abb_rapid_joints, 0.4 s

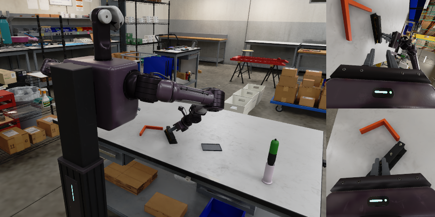R joints 73 41 -105 79 -29 31 -133, 527 -65 61, 0 77 -64, 100 -2 -3, 6. L joints 77 82 -109 123 -12 13 -30, 435 137 170, 37 -78 -50, 22 -45 86, 32. Torso joints 727. Base. Camera -654 -758 719, 79 51 -35, 55 -84 2
T_ROB_R: MoveAbsJ [73.2,41.2,-104.8,79.1,-29.1,31.1,-133.3], vmax, fine, tool0;
T_ROB_R: g_MoveTo 6.0;
T_ROB_L: MoveAbsJ [76.9,81.8,-108.8,123.3,-11.6,13.0,-30.1], vmax, fine, tool0;
T_ROB_L: g_MoveTo 31.8;
Set_torso [726.7];
Set_base [0.0,0.0,0.0];

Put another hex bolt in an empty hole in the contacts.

T_ROB_R: MoveAbsJ [63.7,42.2,-100.2,72.2,-18.8,44.7,-135.7], vmax, fine, tool0;
T_ROB_R: g_MoveTo 0.0;
Set_base [0.0,0.1,0.0];
